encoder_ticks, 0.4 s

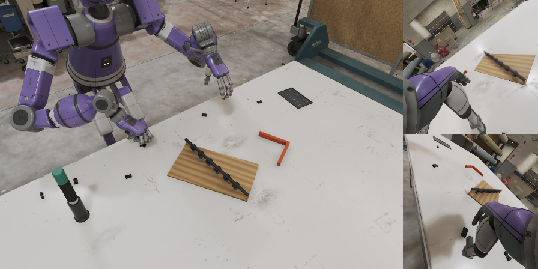R joints 59 41 -50 127 35 -73 25, 430 -66 789, -1 -1 -100, 79 62 -1, 18, tips 17 24 106, 17 70 107, 6 44 73, -10 40 66. L joints 62 40 -7 125 40 -107 27, 500 262 948, 0 0 -100, -100 0 0, 96, tips 15 12 123, 21 -106 124, 4 -106 125, -13 -107 122. Torso joints 369. Base. Camera 1214 -354 1596, -57 44 -69, 61 80 1
2717,2520,1483,3492,2447,1218,2332,18,17,24,106,17,70,107,6,44,73,-10,40,66,2750,2501,1969,3469,2506,833,2361,96,15,12,123,21,-106,124,4,-106,125,-13,-107,122,369,0,0,2048

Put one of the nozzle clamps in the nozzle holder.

2715,2520,1482,3489,2445,1225,2325,19,17,23,106,17,70,107,6,44,75,-10,40,66,2750,2501,1969,3469,2506,833,2360,96,15,12,123,21,-106,124,4,-106,125,-13,-107,122,369,0,0,2048
